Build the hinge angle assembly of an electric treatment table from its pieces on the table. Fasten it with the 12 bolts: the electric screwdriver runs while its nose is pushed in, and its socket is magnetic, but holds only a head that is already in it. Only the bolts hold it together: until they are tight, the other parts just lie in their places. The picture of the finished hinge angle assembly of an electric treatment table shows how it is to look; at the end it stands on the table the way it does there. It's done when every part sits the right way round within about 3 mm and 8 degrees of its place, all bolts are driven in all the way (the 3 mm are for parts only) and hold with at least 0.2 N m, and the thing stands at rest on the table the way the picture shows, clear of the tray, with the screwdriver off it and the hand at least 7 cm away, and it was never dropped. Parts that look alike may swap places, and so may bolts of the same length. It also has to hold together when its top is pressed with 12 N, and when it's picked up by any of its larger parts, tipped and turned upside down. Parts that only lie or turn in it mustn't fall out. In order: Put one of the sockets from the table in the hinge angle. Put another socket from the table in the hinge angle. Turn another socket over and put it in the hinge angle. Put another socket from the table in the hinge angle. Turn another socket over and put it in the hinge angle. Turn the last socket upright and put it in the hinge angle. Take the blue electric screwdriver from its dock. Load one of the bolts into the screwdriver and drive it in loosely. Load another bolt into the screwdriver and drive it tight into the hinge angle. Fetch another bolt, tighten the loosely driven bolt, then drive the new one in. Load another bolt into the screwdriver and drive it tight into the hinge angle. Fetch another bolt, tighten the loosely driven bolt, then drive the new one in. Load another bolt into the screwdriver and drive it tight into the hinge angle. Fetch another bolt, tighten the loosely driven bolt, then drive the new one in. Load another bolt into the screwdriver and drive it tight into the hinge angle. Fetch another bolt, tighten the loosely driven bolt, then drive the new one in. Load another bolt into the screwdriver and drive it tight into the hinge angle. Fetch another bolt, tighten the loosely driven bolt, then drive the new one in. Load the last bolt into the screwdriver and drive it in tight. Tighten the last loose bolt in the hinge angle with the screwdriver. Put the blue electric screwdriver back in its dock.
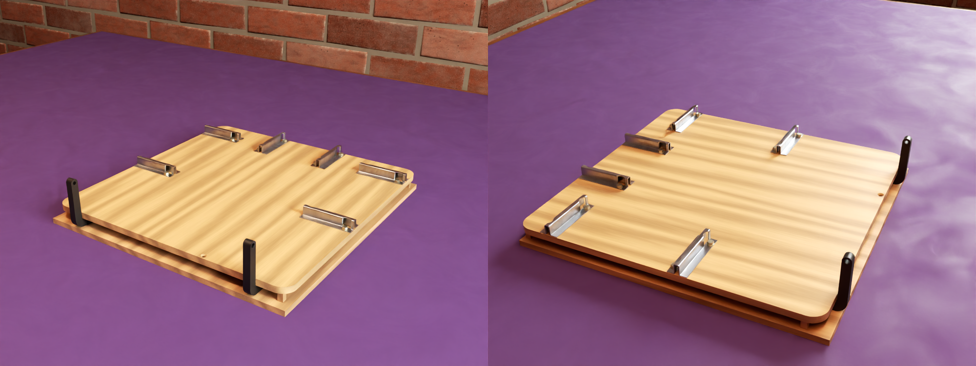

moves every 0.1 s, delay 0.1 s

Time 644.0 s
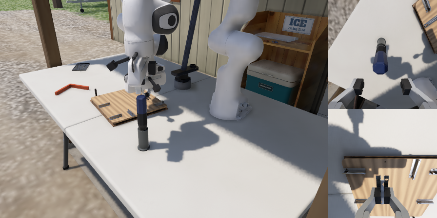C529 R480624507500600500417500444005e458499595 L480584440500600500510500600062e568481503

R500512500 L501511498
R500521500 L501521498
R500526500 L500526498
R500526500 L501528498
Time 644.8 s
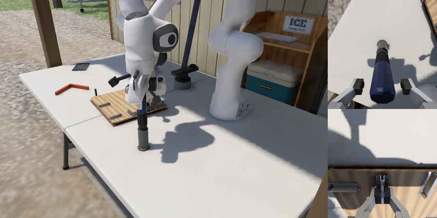C529 R480638507500600501417501444005e458506587 L481599439500600501510499600062e561483497

R500504500 L500502500500500500460
hold
L500499500500500500460
L500500500500500500466
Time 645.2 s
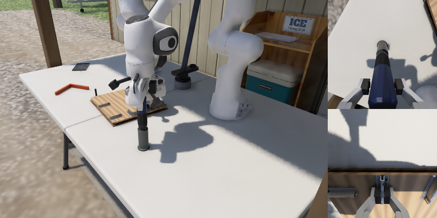C529 R480639507500600500417500445005e458507586 L481600439500600501510499600034e560483497

hold
hold
hold
R500501500
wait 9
R501501501
hold
hold
R500501500
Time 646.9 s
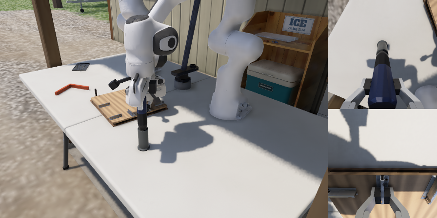C529 R480640507500600500417500445005e458507586 L481600439500600501510499600034e560483497

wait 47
R500501500500500500514 L500499500
L500494500
L500487500
L500475500
L500466500
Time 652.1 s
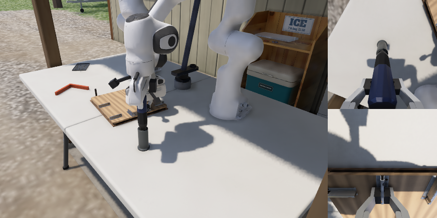C529 R480640507500600500417500445005e458507586 L481598439500600501510499600033e561483498

L499461501
R500500500 L498462502
R500494500 L496462504500499500500
R499486500 L493462507
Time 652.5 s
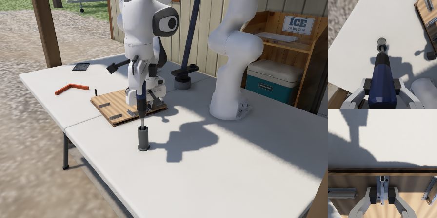C529 R480640507500600500417500445019e458508586 L480584440500600501510499600033e568481503

R493478503500499500500 L488461512500498500500
R484474508500497500490 L483463517500498500500
R469481514500494500500 L478467523500497500500
R458492520500491500500 L473472528500497500500
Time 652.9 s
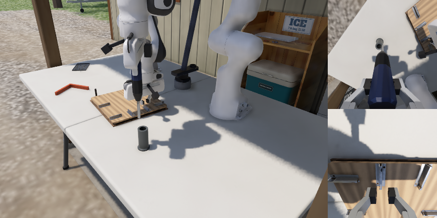C529 R477632509500600500418500443019e457502592 L476569444500600501507499600033e572481507

R451500524501491500500 L469478532500496500500
R452502524501491500500 L466484536500496500500
R453503525501490500500 L464489538500496500500
R453503526500490500500 L463491538500496500500
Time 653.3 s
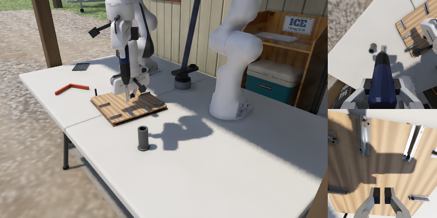C529 R459630518500600500426500432007e450497599 L464560457500600500501500600033e570481507

R454502528500491500500 L463491539500496500500
R455501529500491500500 L463491539500495501500
R456502531501491500500 L463491540500495501500
R456502532501491500500 L463491539501496500500
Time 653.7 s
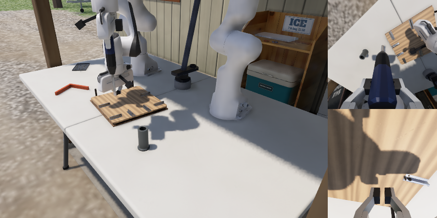C529 R440631530500600500437500422007e443494605 L449556474500600500494500600033e563482506

R458502533500491500500 L463491539501496500500
R458501534500491500500 L464492538500495501500
R460502536501490500500 L463492539500495501500
R460502536501491500500 L463491539500496501500
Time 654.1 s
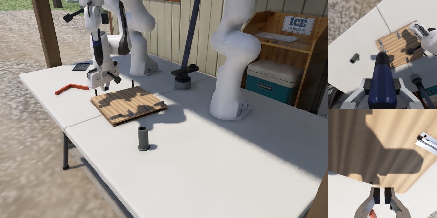C529 R422632544501600500449500414007e438492612 L434553490500600500486500599033e552484504

R462502537500491500500 L463492539500496500500
R462502537500491500500 L463492539500496500500
R463502538500491500500 L463492539501496500500
R464502539501491500500 L464491539501495501500
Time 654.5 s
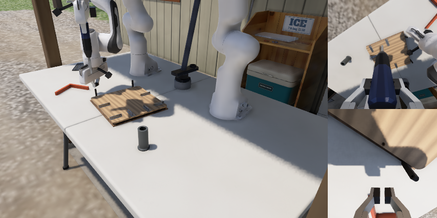C529 R404633561501600500464500407007e433490621 L416549509500600500479500598033e534491503

R466502541501491500500 L465491539500495501500
R467502542500491501500 L466492538500496501500
R468502544500491501500 L470494532500497501500
R469501544500490500500 L476496526500497500500
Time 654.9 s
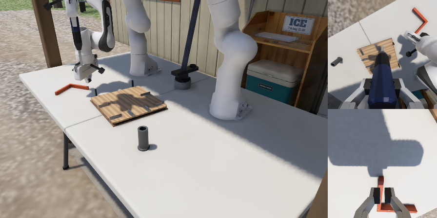C529 R392633576501600500476500403007e430490626 L404546523500600500473500596033e523499506

R471501545501490500500 L484501516500498500500
R473501546501491500500 L492507508
R474501547500491500500 L497506501
R474502547500491500500
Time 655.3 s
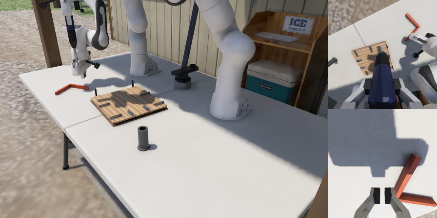C529 R380634595501600500490500400007e427489634 L397547531500600500470500595033e514508509

R476502548500491500500
R476502548500491500500
R477501549500490501500
R479501549501490501500
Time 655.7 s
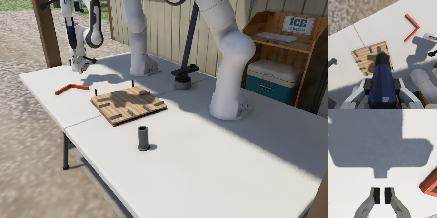C529 R369635615501600499505499400007e423490642 L397548531499600500470500595033e514507509

R481501551501490500500e496502516
R482501551501490500500
R484501551500490500500
R487501552500490500500
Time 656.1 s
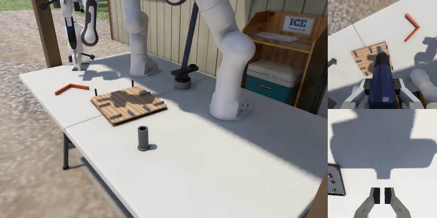C529 R361635636501600500520499402007e421491650 L397548531500600500470500595033e514507509

R488501551500491500500
R489501550501491501500
R490501544501492501500
R492502536500493500500e499505521
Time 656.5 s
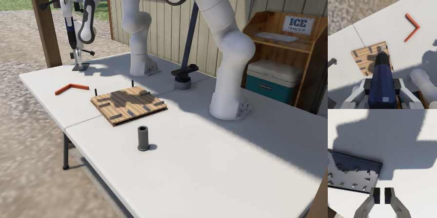C529 R356636657501600499535499406007e420493660 L397548531500600500470500595033e514507509

R495505522500496500500
R498508511e495506513
hold
R500502500500500500500
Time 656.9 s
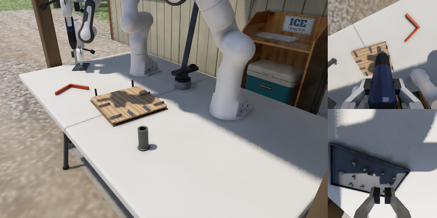C529 R354638668501600499541499409007e419495667 L397548531500600500470500595033e514507509

hold
hold
hold
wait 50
R500502500
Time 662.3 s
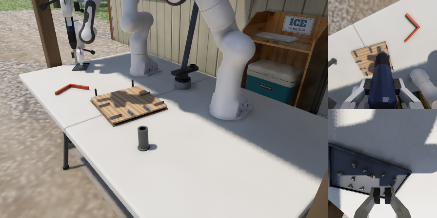C529 R354638668501600499541499409007e419495667 L397548531500600500470500595033e514508509

R501507500
R502512500e492507506
R502512500
R500510500e493507506
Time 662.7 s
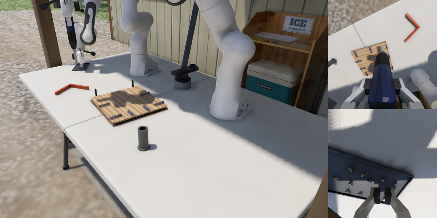C529 R355642668501600499541499409007e417497669 L397548531500600500470500595033e514507509

R500507499
R500505500
hold
R500502500
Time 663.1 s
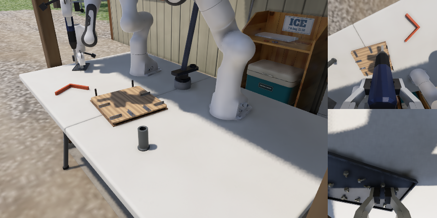C529 R355645668501600500541499409007e414499670 L397548531500600500470500595033e514507509

hold
R500502500
R499502500
R500503500
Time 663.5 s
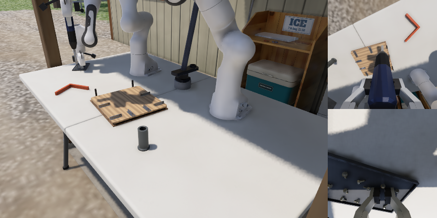C529 R355645668501600500541499409007e414500670 L397548531500600500470500595033e514508509

hold
R500503500
hold
R500503500500500500500
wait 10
R500502500
R500500500
hold
hold
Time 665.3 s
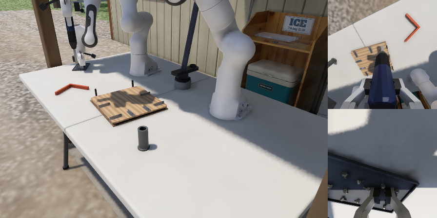C529 R355645668500600500541500409007e414500670 L397548531500600500470500595033e514508509

hold
hold
hold
hold
hold
hold
hold
hold
hold
hold
hold
hold
R500499500
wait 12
R500500500500500500493
hold
hold
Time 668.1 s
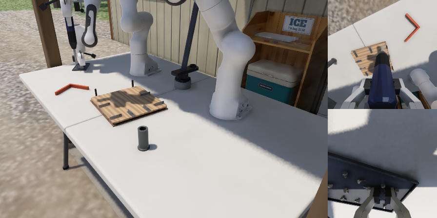C529 R355645668501600500541499409007e414500670 L397548531500600500470500595033e514508509

hold
hold
hold
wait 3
R500496500
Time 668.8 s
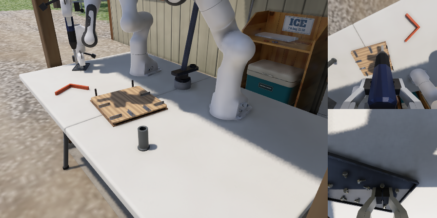C529 R355645668501600500541499409002e414500670 L397548531500600500470500595033e514508509

R500492500
R500487500
R500485500
R500485501
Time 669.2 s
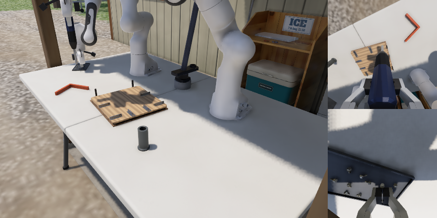C529 R355641668500600500541500409002e416498670 L397548531500600500470500595033e514508509

R500489500
hold
R500498500
hold
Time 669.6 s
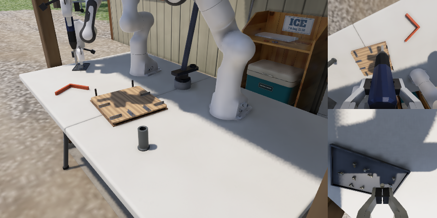C529 R355637668501600500541499409002e420495669 L397548531500600500470500595033e514508509

hold
hold
hold
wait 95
R500497499
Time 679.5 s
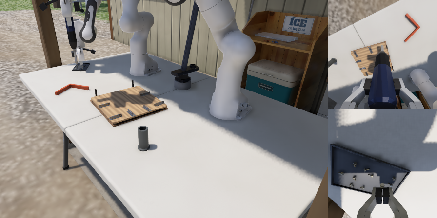C529 R355637668501600500541499409002e420495669 L397548531500600500470500595033e514507509

R501492496500502500500
R503486490501505499500
R506484480502510496500
R509482471502514495500
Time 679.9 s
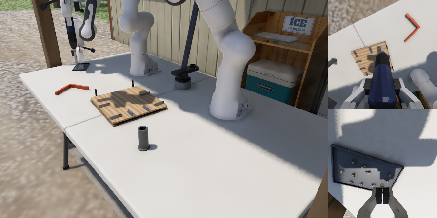C529 R356633665501600500536500407002e423493666 L397548531500600500470500595033e514508509

R511481466501517494500
R511479464501517494500
R512479463501517493500
R512479463501517493500
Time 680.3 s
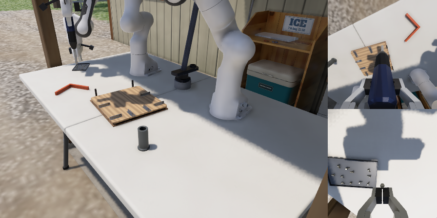C529 R360625651510600501512500401002e429487656 L397548531500600500470500595033e514508509

R512479464500518493500
R512479463499518493500
R512479462499518493500
R512480462498518493500
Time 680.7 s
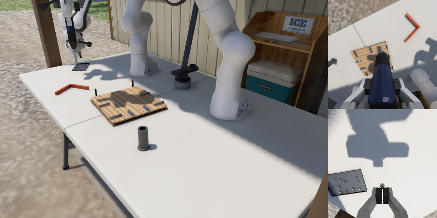C529 R365617636519598497486500401002e438484646 L397548531500600500470500595033e514508509

R512481461497517493500
R512482461497517492500
R513483460496517491500
R513485459495516490500
